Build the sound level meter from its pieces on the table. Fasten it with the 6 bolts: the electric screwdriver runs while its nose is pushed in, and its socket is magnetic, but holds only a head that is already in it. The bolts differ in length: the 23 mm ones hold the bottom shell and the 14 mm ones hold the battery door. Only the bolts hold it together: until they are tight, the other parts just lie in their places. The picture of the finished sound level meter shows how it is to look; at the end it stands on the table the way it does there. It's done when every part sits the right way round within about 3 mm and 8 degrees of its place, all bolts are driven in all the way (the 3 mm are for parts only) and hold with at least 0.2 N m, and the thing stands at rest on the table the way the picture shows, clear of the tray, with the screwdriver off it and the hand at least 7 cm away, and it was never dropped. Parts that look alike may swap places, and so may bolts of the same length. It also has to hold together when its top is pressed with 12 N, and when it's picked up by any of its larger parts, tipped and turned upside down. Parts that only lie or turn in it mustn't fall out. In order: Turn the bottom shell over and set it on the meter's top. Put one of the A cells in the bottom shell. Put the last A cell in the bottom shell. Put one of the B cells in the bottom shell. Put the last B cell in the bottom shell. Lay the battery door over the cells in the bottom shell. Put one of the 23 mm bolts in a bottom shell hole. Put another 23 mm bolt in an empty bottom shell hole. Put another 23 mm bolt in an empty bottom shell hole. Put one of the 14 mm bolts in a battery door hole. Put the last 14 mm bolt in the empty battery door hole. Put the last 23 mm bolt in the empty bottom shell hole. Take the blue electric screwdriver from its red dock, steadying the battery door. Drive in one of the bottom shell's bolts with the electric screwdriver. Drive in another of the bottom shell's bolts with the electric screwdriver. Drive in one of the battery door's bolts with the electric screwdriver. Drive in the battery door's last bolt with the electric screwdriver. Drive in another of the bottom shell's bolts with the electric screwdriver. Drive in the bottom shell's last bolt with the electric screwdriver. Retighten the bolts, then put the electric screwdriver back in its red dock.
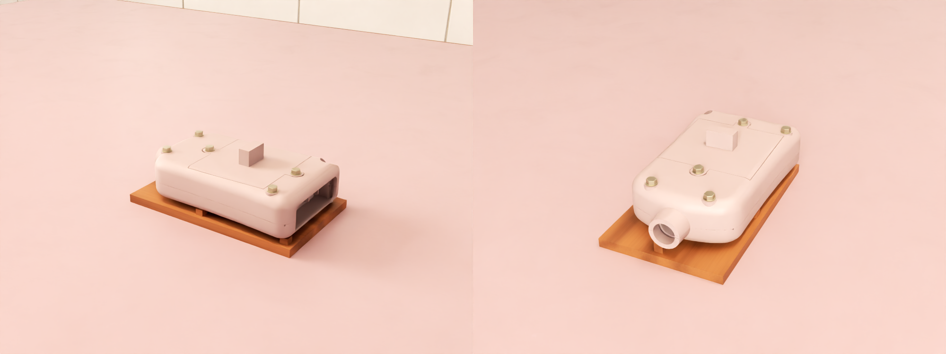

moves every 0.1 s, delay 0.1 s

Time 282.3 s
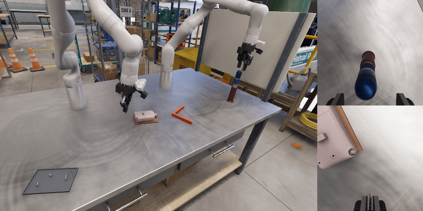C531 R467612427481598507479503402006e427484423 L642575505499600502503502400062e584482557

R523512536503506512500
R517514529502505509500
R511515521502503506500
R506513511501502504500
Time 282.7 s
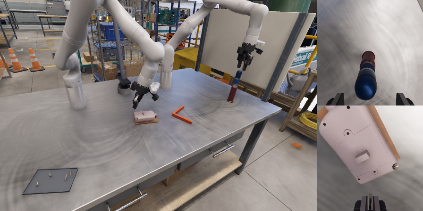C531 R475618441467594513470502405006e444495424 L642575505499600502503502400062e584482557

R503509505
R502505501
hold
hold
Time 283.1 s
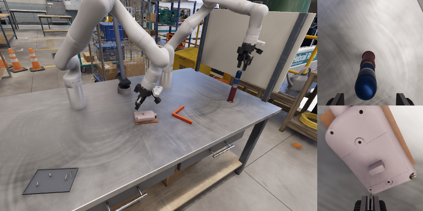C531 R477621443465593514468502405006e447497425 L642575505499600502503502400062e585482557

hold
hold
R500500500501500500500
hold
R500500500
